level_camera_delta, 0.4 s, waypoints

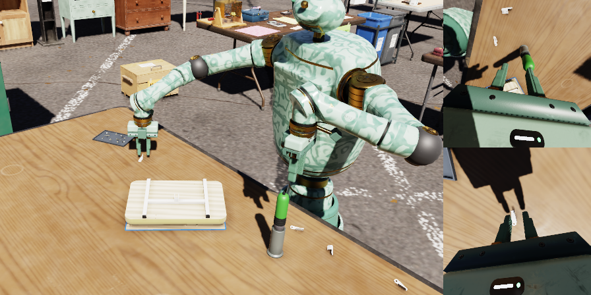R -256 819 1491, 0 100 0, 100 0 7, 24. L 233 593 1001, 0 100 -1, -53 0 -85, 38. Base. Camera 849, 3 47 88, 100 -6 0

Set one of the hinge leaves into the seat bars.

R510510502500500500500 L500500500
